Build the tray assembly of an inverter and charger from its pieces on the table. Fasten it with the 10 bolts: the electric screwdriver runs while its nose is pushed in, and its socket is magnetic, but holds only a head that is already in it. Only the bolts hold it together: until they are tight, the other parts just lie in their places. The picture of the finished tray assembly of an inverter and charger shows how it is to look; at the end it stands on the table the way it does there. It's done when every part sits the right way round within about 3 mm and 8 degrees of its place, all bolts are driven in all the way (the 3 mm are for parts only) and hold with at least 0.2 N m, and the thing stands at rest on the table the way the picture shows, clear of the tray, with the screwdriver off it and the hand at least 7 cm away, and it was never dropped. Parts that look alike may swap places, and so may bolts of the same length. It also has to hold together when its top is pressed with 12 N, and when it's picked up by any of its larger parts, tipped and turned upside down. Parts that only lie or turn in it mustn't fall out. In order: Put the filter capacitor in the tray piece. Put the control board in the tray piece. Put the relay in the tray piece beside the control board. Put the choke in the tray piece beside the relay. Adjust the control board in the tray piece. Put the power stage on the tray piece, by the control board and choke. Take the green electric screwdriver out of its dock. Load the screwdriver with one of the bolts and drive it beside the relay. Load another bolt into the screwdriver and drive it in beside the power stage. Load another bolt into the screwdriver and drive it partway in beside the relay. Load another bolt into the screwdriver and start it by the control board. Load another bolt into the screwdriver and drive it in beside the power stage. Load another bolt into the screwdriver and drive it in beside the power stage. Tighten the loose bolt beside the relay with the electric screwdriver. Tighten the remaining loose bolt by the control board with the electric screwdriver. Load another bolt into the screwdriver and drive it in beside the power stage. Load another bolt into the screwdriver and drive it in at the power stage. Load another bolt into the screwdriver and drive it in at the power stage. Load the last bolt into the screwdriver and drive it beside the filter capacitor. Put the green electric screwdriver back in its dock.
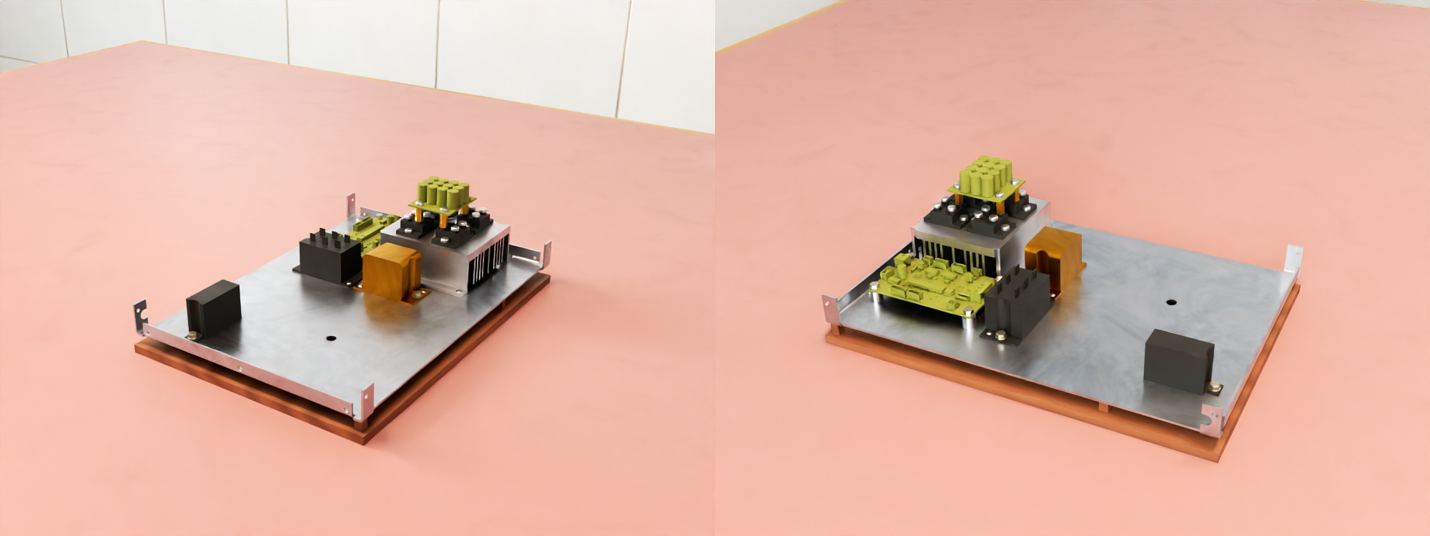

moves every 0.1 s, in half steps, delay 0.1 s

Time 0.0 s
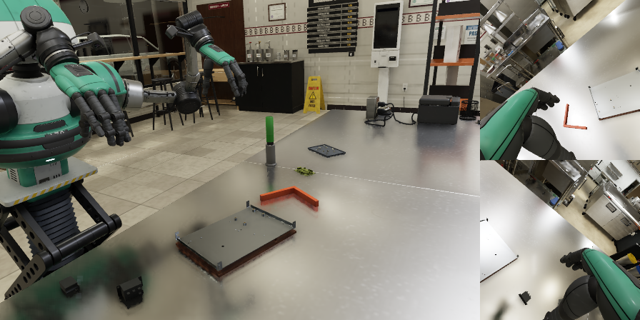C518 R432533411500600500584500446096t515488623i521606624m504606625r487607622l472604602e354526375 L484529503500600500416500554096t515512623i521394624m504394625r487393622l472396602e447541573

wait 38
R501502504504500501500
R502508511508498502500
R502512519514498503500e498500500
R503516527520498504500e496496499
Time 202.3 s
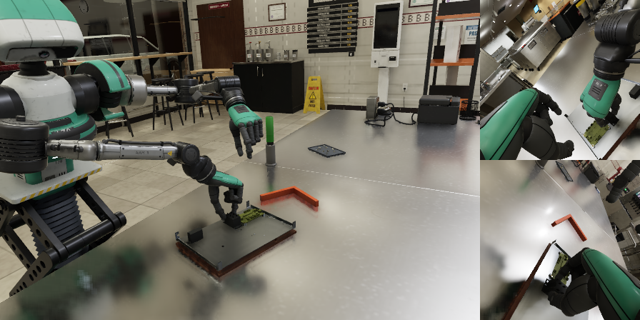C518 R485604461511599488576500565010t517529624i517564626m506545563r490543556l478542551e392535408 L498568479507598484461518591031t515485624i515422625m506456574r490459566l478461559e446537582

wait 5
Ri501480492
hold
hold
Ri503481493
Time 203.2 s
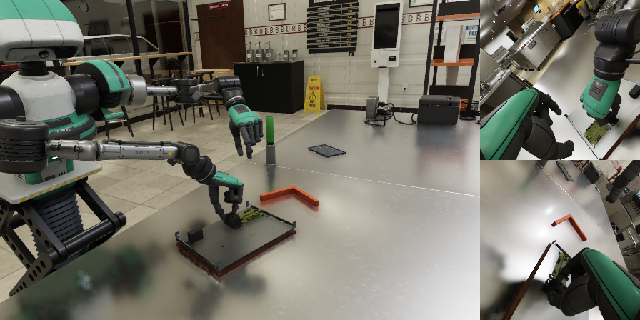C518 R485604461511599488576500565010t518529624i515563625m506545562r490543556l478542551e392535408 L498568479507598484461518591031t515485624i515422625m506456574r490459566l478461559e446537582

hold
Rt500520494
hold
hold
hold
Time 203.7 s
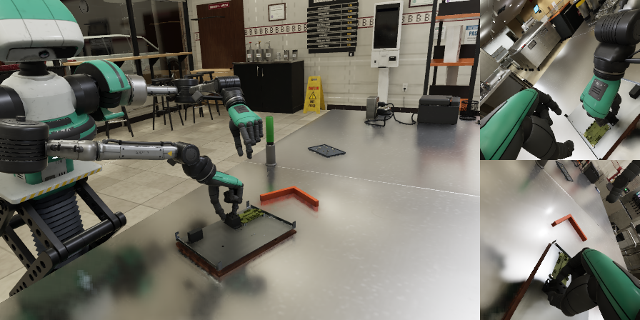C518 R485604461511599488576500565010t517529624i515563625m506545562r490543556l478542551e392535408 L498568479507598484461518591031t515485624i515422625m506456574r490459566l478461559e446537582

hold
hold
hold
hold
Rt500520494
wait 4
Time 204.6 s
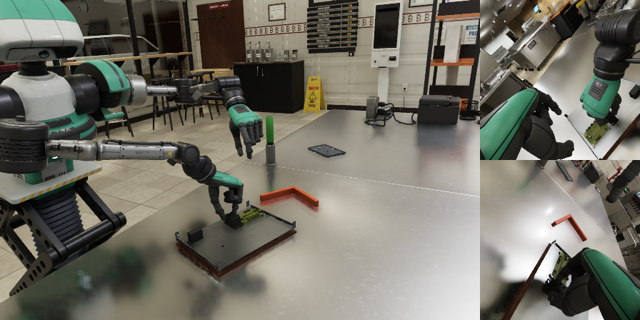C518 R485604461511599488576500565010t517529624i515563625m506545562r490543556l478542551e392535408 L498568479507598484461518591031t515485624i515422625m506456574r490459566l478461559e446537582

hold
Rt500520494
hold
hold
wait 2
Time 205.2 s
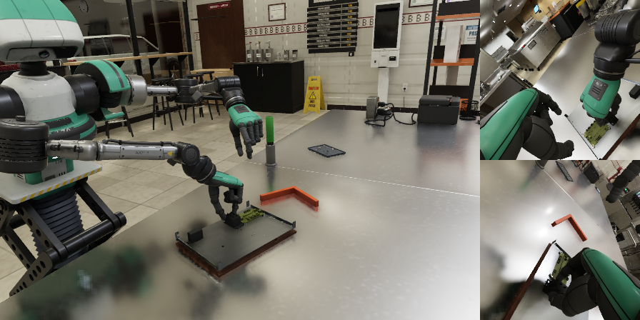C518 R485604461511599488576500565010t516529624i515563625m506545562r490543556l478542551e392535408 L498568479507598484461518591031t515485624i515422625m506456574r490459566l478461559e446537582

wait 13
Rt500520494
hold
hold
hold
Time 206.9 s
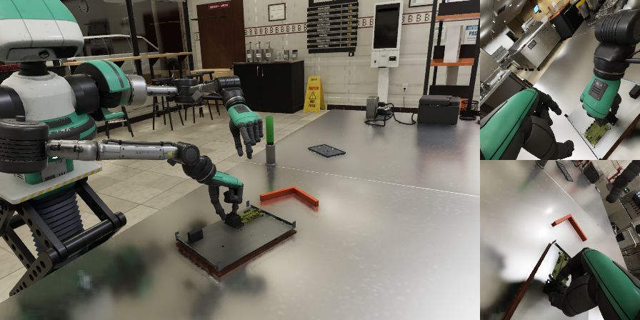C518 R485604461511599488576500565010t515529624i515563625m506545562r490543556l478542551e392535408 L498568479507598484461518591031t515485624i515422625m506456574r490459566l478461559e446537582

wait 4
Rt502520493
R500500500
R500502500
hold
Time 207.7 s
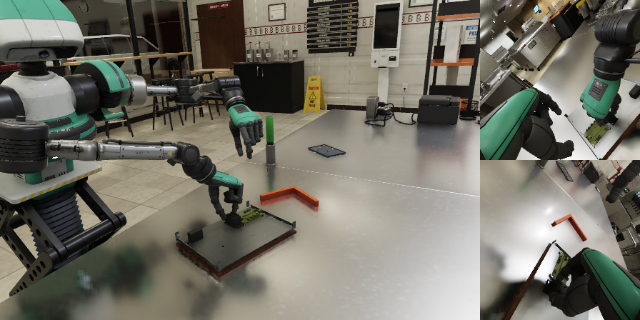C518 R485605461511599488576500565010t515529624i515563625m506545562r490543556l478542551e392535408 L498568479507598484461518591031t515485624i515422625m506456574r490459566l478461559e446537582

R500502500t502520494
hold
R500500502
R500500502
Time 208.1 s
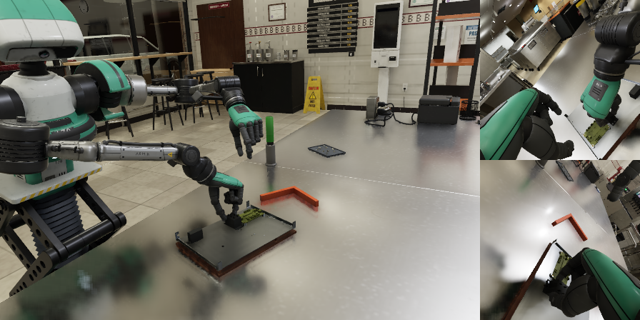C518 R485605461510599488576500565010t515529624i515563625m506545562r490543556l478542551e393536409 L498568479507598484461517591031t515485624i515422625m506456574r490459566l478461559e446537582

hold
R498502498502500500500
hold
hold
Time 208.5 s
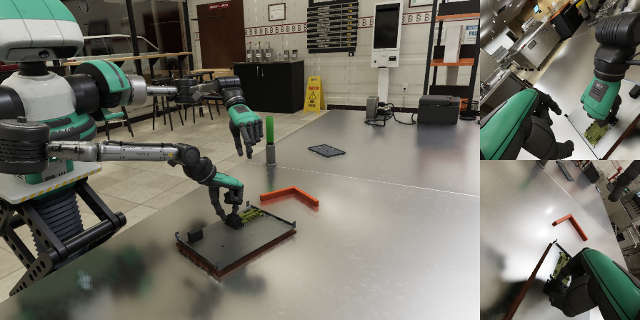C518 R485605461510599489576499565010t515529624i515563625m506545562r490543556l478542551e392536408 L498568479507598484461518591031t515485624i515422625m506456574r490459566l478461559e446537582

R500502500
hold
R500500500
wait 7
Rt503520493
hold
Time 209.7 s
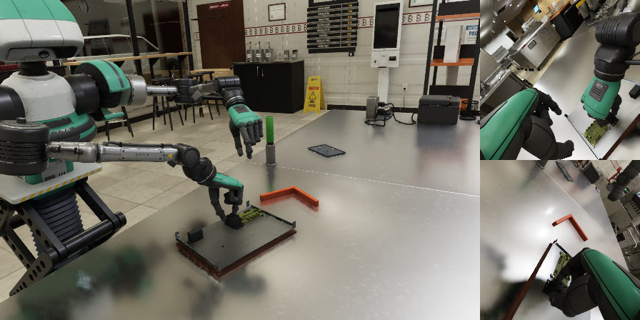C518 R485605461510599489576499565010t515529624i515563625m506545562r490543556l478542551e392536409 L498568479507598484461518591031t515485624i515422625m506456574r490459566l478461559e446537582

hold
Rt502520494
hold
hold
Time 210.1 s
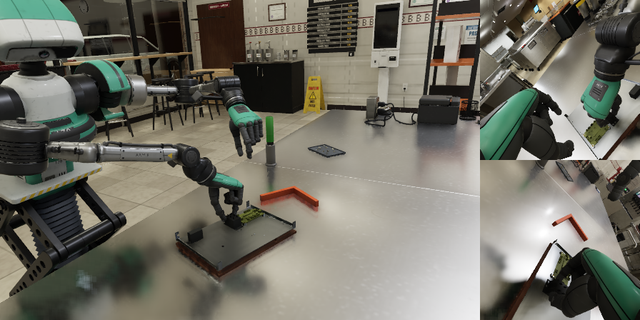C518 R485605461510599489576499565010t515529624i515563625m506545562r490543556l478542551e392536409 L498568479507598484461518591031t515485624i515422625m506456574r490459566l478461559e446537582

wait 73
Rt502521493
hold
hold
hold
hold
hold
hold
hold
hold
hold
hold
hold
hold
hold
hold
Rt501520494
hold
hold
hold
hold
R498500502500502500500
hold
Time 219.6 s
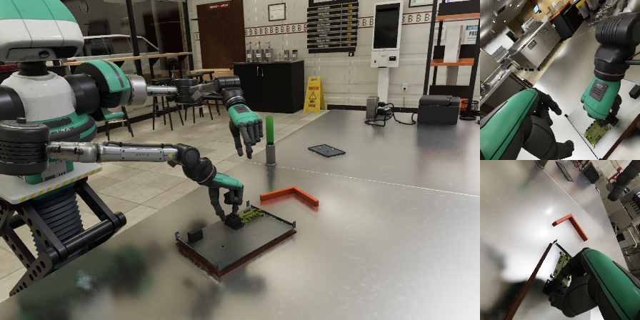C518 R485606461510599489576499565010t515528624i515563625m506545562r490543556l478542551e392536408 L498568479507598484461518591031t515485624i515422625m506456574r490459566l478461559e446537582

R500500502500500500500
R502502502t502521493
R500502502500502500500
R498500502500504500500t502520494i503482494
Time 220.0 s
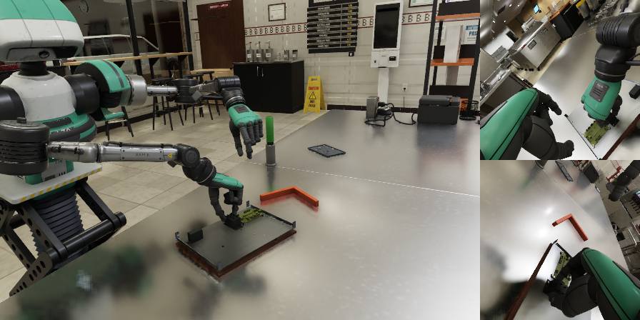C518 R485606461510599489576499564010t515528624i515563625m506545562r490543556l478542551e393536409 L498568479507598484461518591031t515485624i515422625m506456574r490459566l478461559e446537582

R498500500500500500500
R498502500500496500500t502521494
R498502500500500500500
R498502500500504500500i503481493
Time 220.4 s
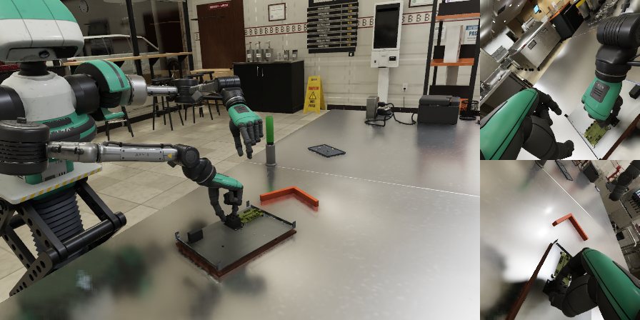C518 R485606461510599489577499564010t515529624i515564625m506545562r490543556l478542551e392536408 L498568479507598484461518591031t515485624i515422625m506456574r490459566l478461559e446537582

R500502498500500500500
R500502498500496500500
R502502498500500500500i503481494
R502502500500504500500
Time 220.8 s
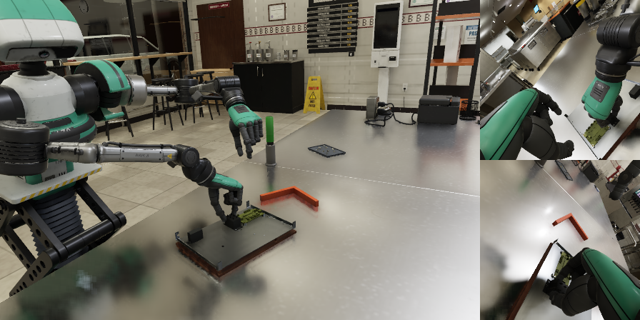C518 R485606461510599489577499564006t515532624i515561625m506545562r490543556l478542551e392536408 L498568479507598484461518591031t515485624i515422625m506456574r490459566l478461559e446537582

R500502502500502500500t502518494i503483494
hold
R500502500500498500500
R500502500t502519494i503482493
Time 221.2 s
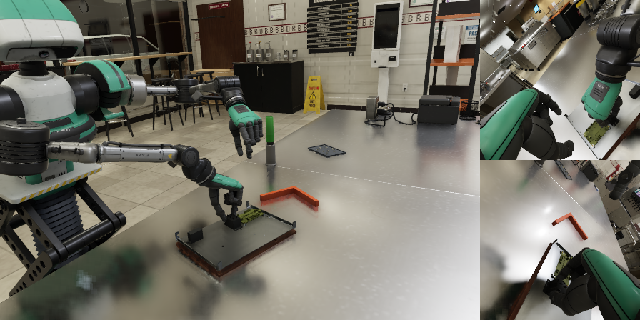C518 R485606461510599489577499564005t515532624i516560625m506545562r490543556l478542551e392536409 L498568479507598484461518591031t515485624i515422625m506456574r490459566l478461559e446537582

hold
hold
Re476602507
hold
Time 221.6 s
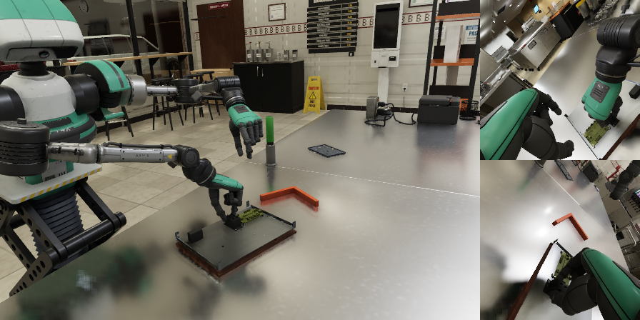C518 R485606462510599490576499565006t514531624i516559625m506545562r490543556l478542551e391542409 L498568479507598484461518591031t515485624i515422625m506456574r490459566l478461559e446537582

Ri503482493
hold
hold
hold
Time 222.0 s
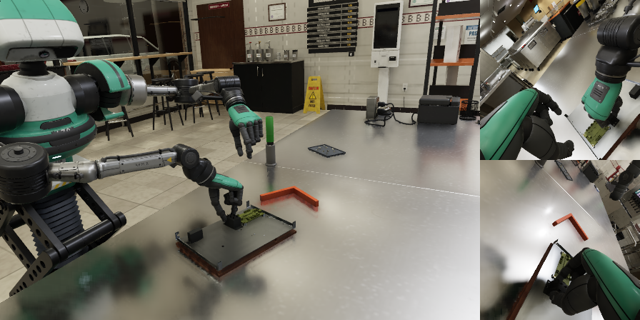C518 R485606461510599489577499564006t515532624i516560625m506545562r490543556l478542551e389549409 L498568479507598484461518591031t515485624i515422625m506456574r490459566l478461559e446537582

Rt501520493
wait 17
Rt500519493
hold
Ri503481493
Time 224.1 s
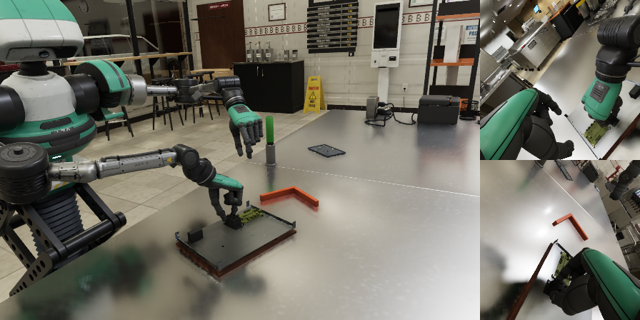C518 R485606461510599489577499564005t515532624i516560625m506545562r490543556l478542551e389549409 L498568479507598484461518591031t515485624i515422625m506456574r490459566l478461559e446537582

hold
hold
hold
Rt501518494
hold
hold
Rt500518494
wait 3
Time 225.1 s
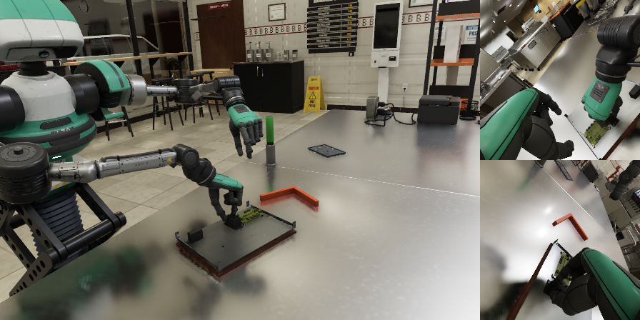C518 R485606461510599489577499564005t514532624i516560625m506545562r490543556l478542551e389549409 L498568479507598484461518591031t515485624i515422625m506456574r490459566l478461559e446537582

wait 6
Ri504480492
hold
hold
hold
hold
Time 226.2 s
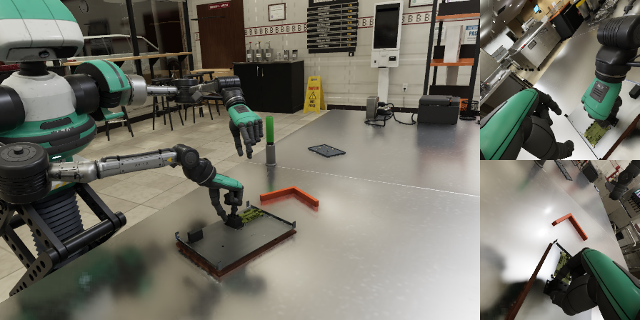C518 R485606461510599489577499564005t513532624i518560625m506545562r490543556l478542551e389549409 L498568479507598484461518591031t515485624i515422625m506456574r490459566l478461559e446537582

hold
Rt502518494i501481492
hold
hold
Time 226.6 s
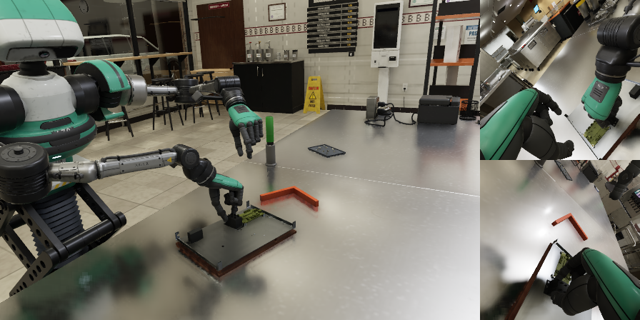C518 R485606461510599489577499564005t512532624i516560625m506545562r490543556l478542551e389549409 L498568479507598484461518591031t515485624i515422625m506456574r490459566l478461559e446537582

Rt503518494
R498500498498504500500t504518494
R498502498
R498502500500500500500
R498502500500500502500
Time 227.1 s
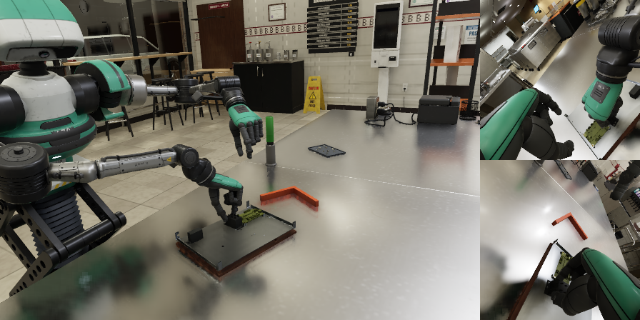C518 R485606462511599489578499563005t512532624i516560625m506545562r490543556l478542551e389549409 L498568479507598484461518591031t515485624i515422625m506456574r490459566l478461559e446537582

R498502500500506502500
R498502498t505518494
R496502497500498500500
R497502495
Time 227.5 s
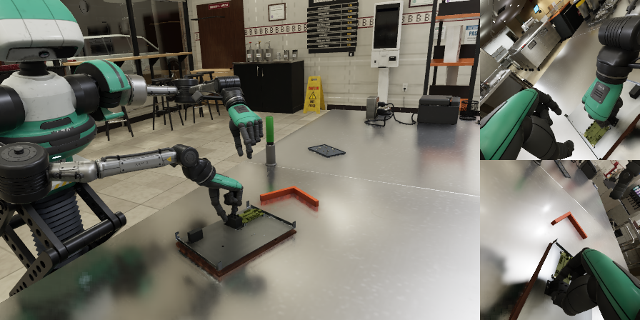C518 R485606462510599489578499562005t512532624i516560625m506545562r490543556l478542551e389549409 L498568479507598484461518591031t515485624i515422625m506456574r490459566l478461559e446537582

R499502496500504500500
R501502496
R501502496498498502500
Ri503481493
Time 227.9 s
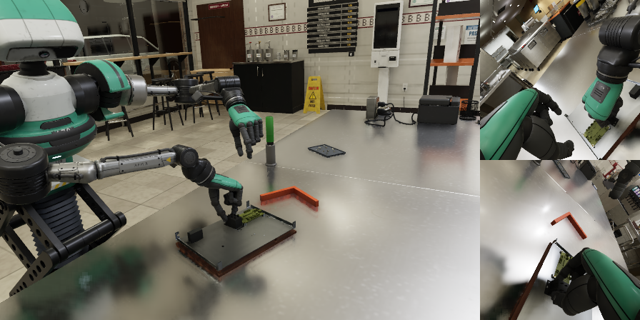C518 R485606461510599489578499562005t512532624i516560625m506545562r490543556l478542551e389549409 L498568479507598484461518591031t515485624i515422625m506456574r490459566l478461559e446537582

R500502498500504500500
R500502498500506500500t505518494
R498502498
R498502498500498502500
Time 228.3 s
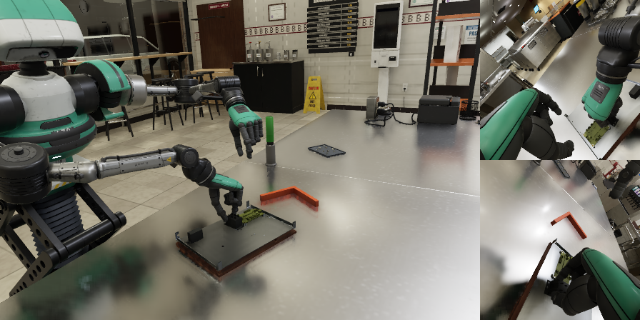C518 R485606461510599489579499561005t512532624i516560625m506545562r490543556l478542551e389549410 L498568479507598484461518591031t515485624i515422625m506456574r490459566l478461559e446537582

Rt506518494
hold
hold
hold
Re483570525
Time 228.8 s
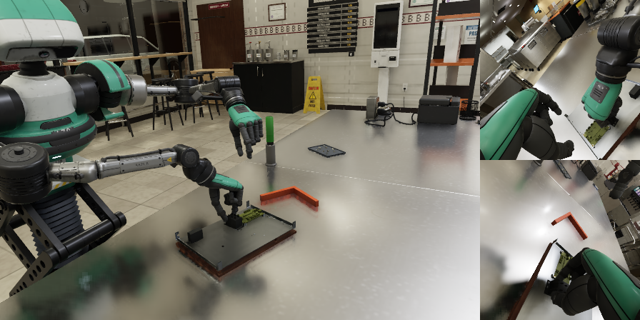C518 R485606461510599489578499562005t513532624i516560625m506545562r490543556l478542551e389549410 L498568479507598484461518591031t515485624i515422625m506456574r490459566l478461559e446537582

hold
Rt505519494
hold
Rt502519494
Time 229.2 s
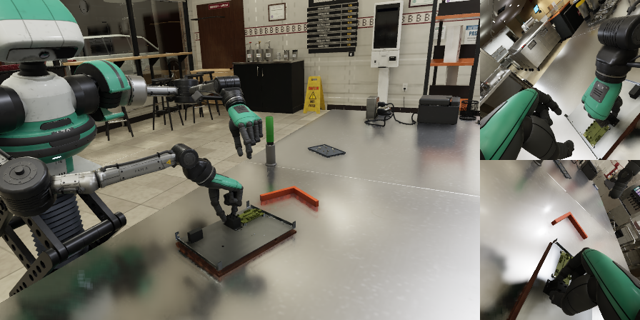C518 R485606461510599489578499562006t516531624i516560625m506545562r490543556l478542551e387558413 L498568479507598484461518591031t515485624i515422625m506456574r490459566l478461559e446537582

hold
hold
hold
hold
hold
hold
hold
hold
Rt501519494
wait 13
Rt501519494
hold
hold
hold
hold
Rt500519494
hold
hold
Ri504481492
hold
hold
R498502500500500500500
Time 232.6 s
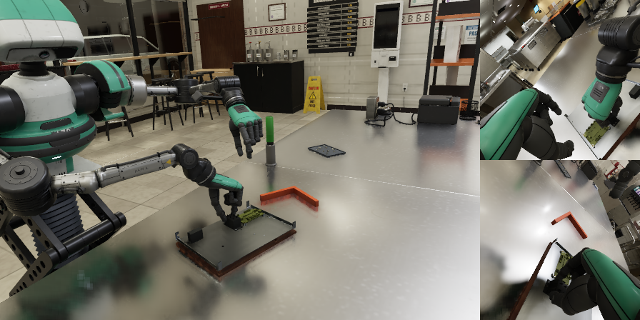C518 R485606461510599489579499562006t516531624i518560625m506545562r490543556l478542551e387558413 L498568479507598484461518591031t515485624i515422625m506456574r490459566l478461559e446537582

R498502502i501481493
hold
hold
hold
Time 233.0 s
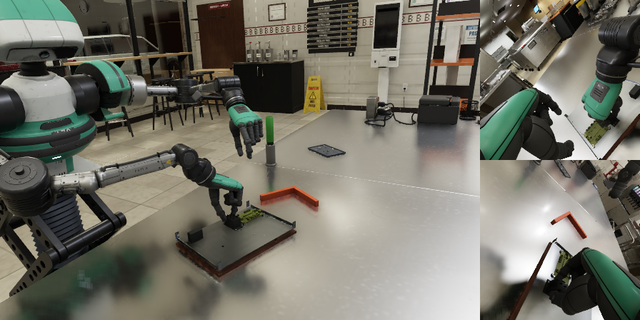C518 R485606461510599489579499562007t515531624i516560625m506545562r490543556l478542551e387558413 L498568479507598484461518591031t515485624i515422625m506456574r490459566l478461559e446537582

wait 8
Rt500516495i502483494
Rt500507498i501493498
Rt500499500i500501500
Rt500499500
Rt500499500i500501500
R500502500t500498500i500502500
hold
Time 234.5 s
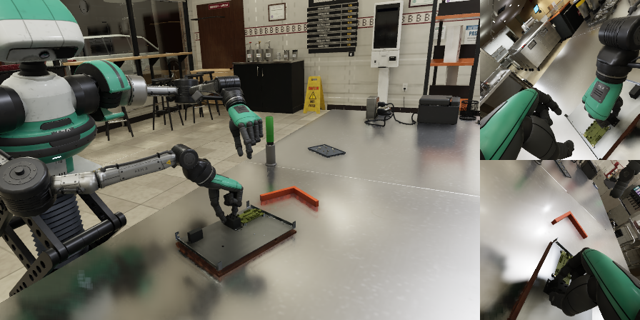C518 R485607461510599489579499562010t515529624i516563626m506545562r490543556l478542551e387558413 L498568479507598484461518591031t515485624i515422625m506456574r490459566l478461559e446537582

hold
Rt500499500
Rt500495500i499506500m500499505r500498504l500498503
Rm500499506r500497506l500498504
Ri499505500m500500506r500497507l500499504
Rm500500502r500499506l500499505
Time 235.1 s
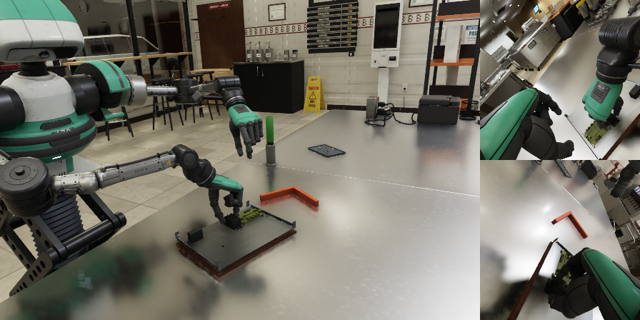C518 R485607461510599489579499562018t515523625i515570625m506544568r490540562l478540554e387558413 L498568479507598484461518591031t515485624i515422625m506456574r490459566l478461559e446537582

Rm500500502l500499504
Ri500501500m500500502l500499504
R500496500t501499500r500500501
R498492500m500500502
